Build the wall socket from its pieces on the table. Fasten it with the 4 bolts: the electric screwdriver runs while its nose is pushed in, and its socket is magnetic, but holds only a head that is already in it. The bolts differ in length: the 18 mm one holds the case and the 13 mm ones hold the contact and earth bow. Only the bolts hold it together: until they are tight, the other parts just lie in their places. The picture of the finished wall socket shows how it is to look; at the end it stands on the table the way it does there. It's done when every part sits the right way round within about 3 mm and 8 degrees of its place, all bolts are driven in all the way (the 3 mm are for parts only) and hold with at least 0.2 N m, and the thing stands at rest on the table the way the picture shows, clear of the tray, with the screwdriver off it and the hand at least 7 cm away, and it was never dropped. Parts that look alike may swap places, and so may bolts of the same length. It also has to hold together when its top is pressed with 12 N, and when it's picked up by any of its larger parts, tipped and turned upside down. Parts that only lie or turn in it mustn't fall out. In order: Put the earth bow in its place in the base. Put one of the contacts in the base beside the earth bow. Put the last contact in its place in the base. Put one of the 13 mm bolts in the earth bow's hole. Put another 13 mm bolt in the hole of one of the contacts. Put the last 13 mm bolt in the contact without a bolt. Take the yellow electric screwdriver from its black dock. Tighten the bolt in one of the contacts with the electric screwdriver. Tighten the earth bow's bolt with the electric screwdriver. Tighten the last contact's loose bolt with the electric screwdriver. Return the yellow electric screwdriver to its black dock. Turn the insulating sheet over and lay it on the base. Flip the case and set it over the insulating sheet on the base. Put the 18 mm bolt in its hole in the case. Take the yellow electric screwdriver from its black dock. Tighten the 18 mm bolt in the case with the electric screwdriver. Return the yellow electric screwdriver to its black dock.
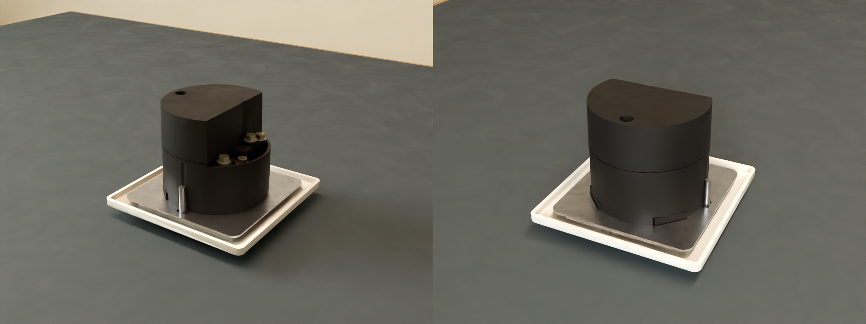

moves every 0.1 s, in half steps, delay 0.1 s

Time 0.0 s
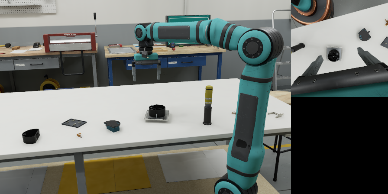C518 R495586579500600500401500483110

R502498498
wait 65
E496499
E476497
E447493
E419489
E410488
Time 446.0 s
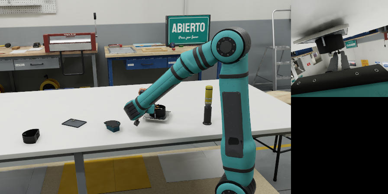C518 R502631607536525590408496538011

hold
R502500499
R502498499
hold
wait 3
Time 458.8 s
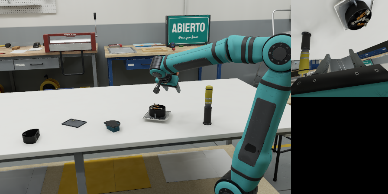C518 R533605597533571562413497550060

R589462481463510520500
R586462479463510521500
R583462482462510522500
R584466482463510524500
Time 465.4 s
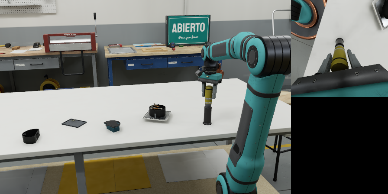C518 R577614589500600500424500565048

hold
hold
hold
R499498498502500499497
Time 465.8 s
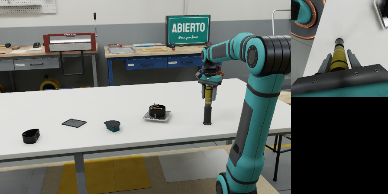C518 R577616589500600500424500565048

hold
R500498497500500500460
R500498497500500500460
R502498499500500500490
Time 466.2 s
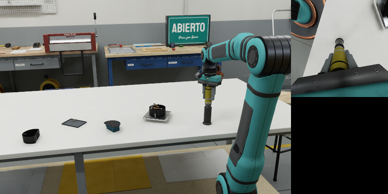C518 R577616589500600501424500565036

R500498497500500500490
R502494499500500500490
R502482499
R502462499
R502432499
R502406499
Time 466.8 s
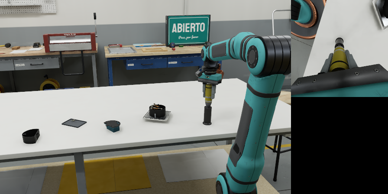C518 R577611589500600501424500565036

R503390500
R503386500
R503390500
R502400499
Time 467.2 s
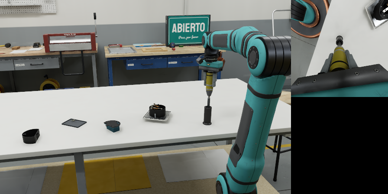C518 R577596589500600501424500565036

R500420497
R499444498
R499470498
R499486498
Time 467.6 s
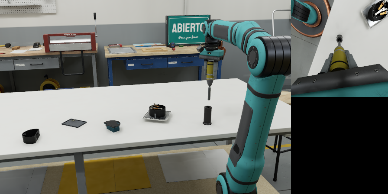C518 R577583589500600501424500565036

hold
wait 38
R496496498
R484498500
R464500504
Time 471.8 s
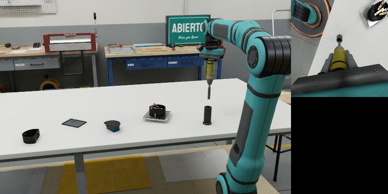C518 R577583589500600501424500565036

R434506512
R405510518
R382516522
R371520524
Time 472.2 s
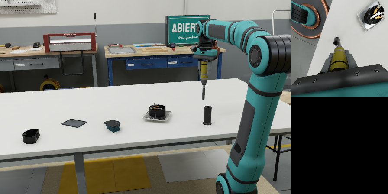C518 R565584591501600501424500565036

R365520524
R363518525
R364518522
R365516524
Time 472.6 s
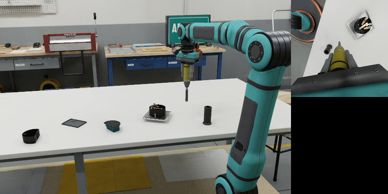C518 R546588595501600501424500565036

R367516527
R370514530
R374514529
R385512525
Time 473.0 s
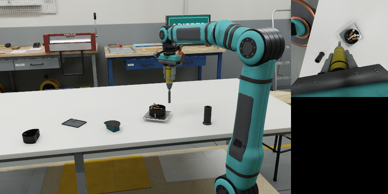C518 R523591600501600501424500565036

R409512520
R436512515
R467510507
hold
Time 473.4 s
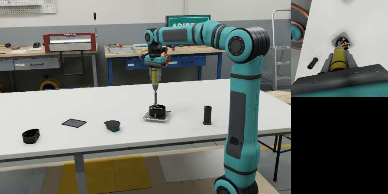C518 R506594604501600501424500565036

R500502500
R503500500
hold
hold
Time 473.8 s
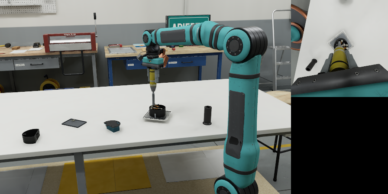C518 R504595604500600501424500565036

R502496499
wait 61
R502496499
R498498501
R497498503
R494500505
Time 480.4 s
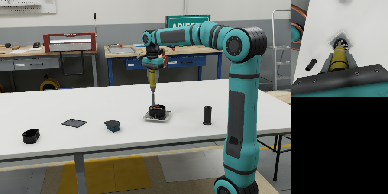C518 R504596605500600501424500565036

R494502505
R495502507
R495502507
R495500507
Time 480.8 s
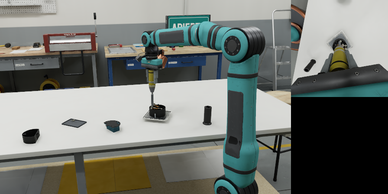C518 R503597606500600501424500565036

R494502505
R495504504
R498504501
R502502499
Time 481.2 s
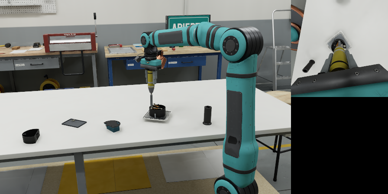C518 R502598607500600501424500565036

R503500497
R503502497
R502504496
R502506496
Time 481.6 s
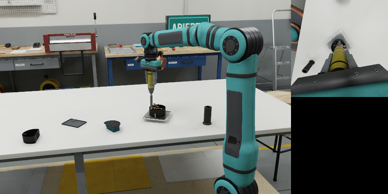C518 R502599607500600501424499565036

R503506497
hold
R503504500
hold
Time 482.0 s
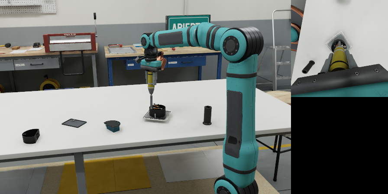C518 R502599607500600500424500565036

R503504500
hold
R502504499
hold
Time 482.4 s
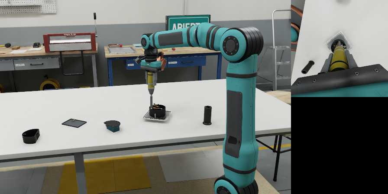C518 R502600607500600501424499565036

R502504499
hold
R503504497
hold
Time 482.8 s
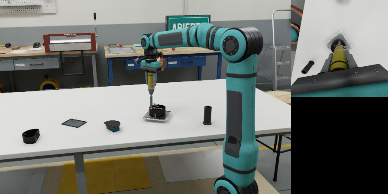C518 R502600607500600501424500565036

hold
R503504497
hold
R502504499
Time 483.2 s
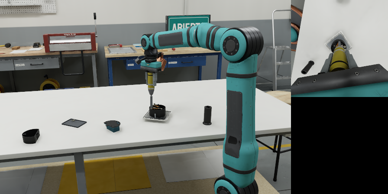C518 R502601607500600501424499565036

hold
hold
hold
hold
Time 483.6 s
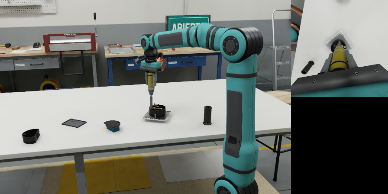C518 R502601607500600501424499565036

R502504499
hold
hold
R502504499
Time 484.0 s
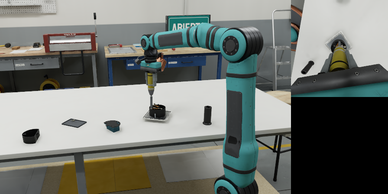C518 R502601607500600501424500565036

hold
hold
hold
R502504499
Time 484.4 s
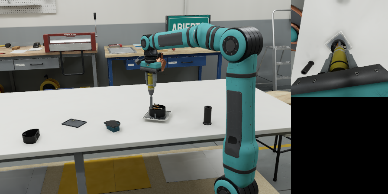C518 R502601607500600501424500565036

hold
R503504497
R502504496
R500504497
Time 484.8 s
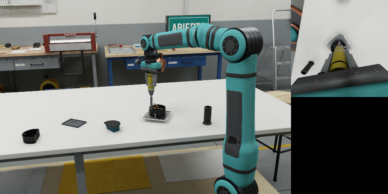C518 R502602607500600501424500565036

hold
hold
hold
R502504499
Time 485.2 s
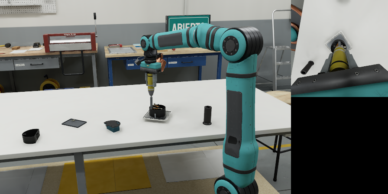C518 R502602607501600501424500565037

hold
hold
R503504497
hold
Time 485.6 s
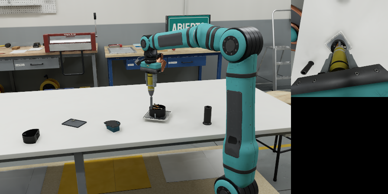C518 R502602607500600501424500565037

hold
R502504496
hold
R500504497
R502504499
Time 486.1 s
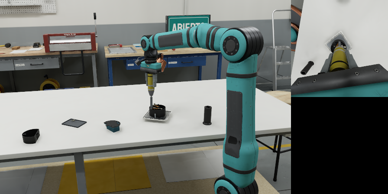C518 R502602607500600502424499565037

R502506499
hold
hold
hold
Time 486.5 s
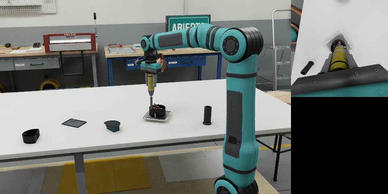C518 R502602607500600501424499565037

hold
hold
hold
hold
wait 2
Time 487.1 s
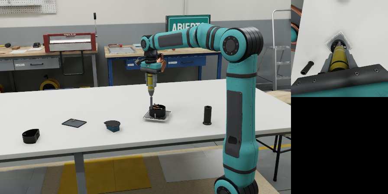C518 R502602607500600501424499565037

hold
hold
hold
hold
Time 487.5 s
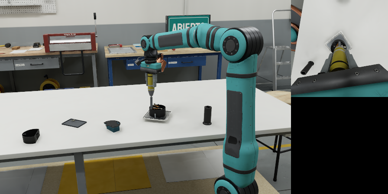C518 R502602607500600501424499565037

hold
hold
hold
hold
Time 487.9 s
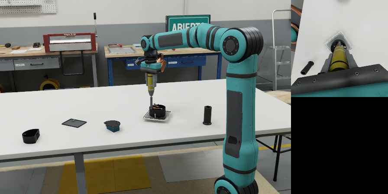C518 R502602607500600501424499565037

hold
hold
hold
hold
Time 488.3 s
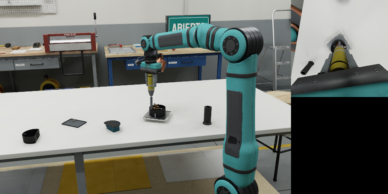C518 R502602607500600501424499565037

hold
hold
hold
hold
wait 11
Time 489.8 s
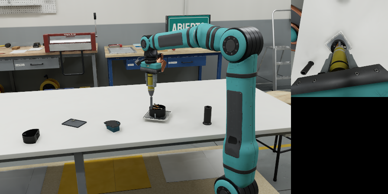C518 R502602607500600501424499565037

hold
hold
hold
hold
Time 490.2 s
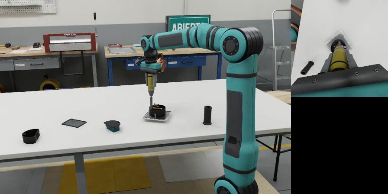C518 R502602607500600501424499565037

hold
hold
hold
hold
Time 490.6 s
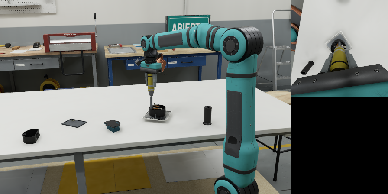C518 R502602607500600501424499565037

hold
hold
hold
hold
hold
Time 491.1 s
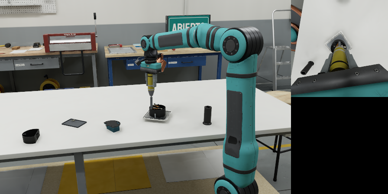C518 R502602607500600501424499565037

hold
hold
hold
R502504499
R502500499
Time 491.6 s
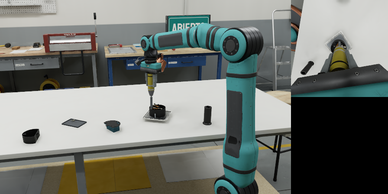C518 R502602607500600501424499565037

R502496499
R502490499
R505482503
R508472512
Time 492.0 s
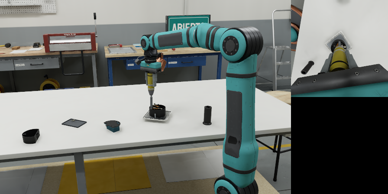C518 R502601607500600501424500565037

R515468524
R521470537
R523484539
R520494533
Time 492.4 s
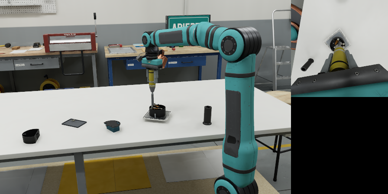C518 R504597612500600501424500565037

R515498521
R508496509
hold
R502496499
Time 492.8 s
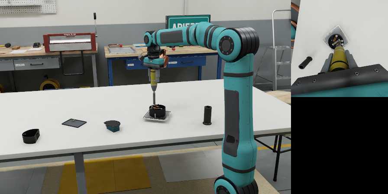C518 R506598615500600501424500565037

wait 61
R500496500
R498496501
R497496505
R494498508
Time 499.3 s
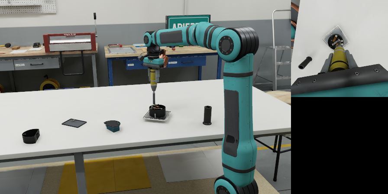C518 R505598616500600501424500565037

R491498508
R491498508
R492496507
R492496507
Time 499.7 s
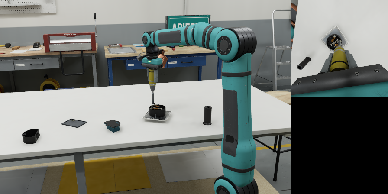C518 R504598617500600501424500565037

R494498505
R494498505
R495498507
R494498508
